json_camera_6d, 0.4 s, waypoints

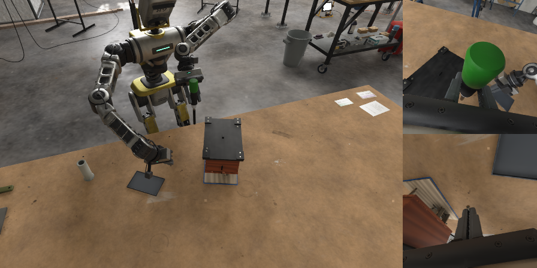R -140 127 1090, 39 34 86, -92 18 35, 2. L -28 -139 990, 25 96 -10, -95 22 -23, 29. Base. Camera 960, 0 -71 -71
{"right": {"position": [-0.140, 0.127, 1.090], "rotation": [0.040, 0.922, -0.384, -0.919, 0.185, 0.348], "gripper": 0.002}, "left": {"position": [-0.028, -0.139, 0.990], "rotation": [0.194, -0.153, -0.969, -0.948, 0.224, -0.225], "gripper": 0.029}, "base": [0.000, 0.000, 0.000]}

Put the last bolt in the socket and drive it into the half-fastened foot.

{"right": {"position": [-0.121, 0.100, 1.094], "rotation": [0.510, 0.732, -0.452, -0.697, 0.660, 0.282], "gripper": 0.003}, "left": {"position": [-0.028, -0.140, 0.989], "rotation": [0.194, -0.154, -0.969, -0.948, 0.224, -0.225], "gripper": 0.000}, "base": [0.000, 0.000, 0.000]}
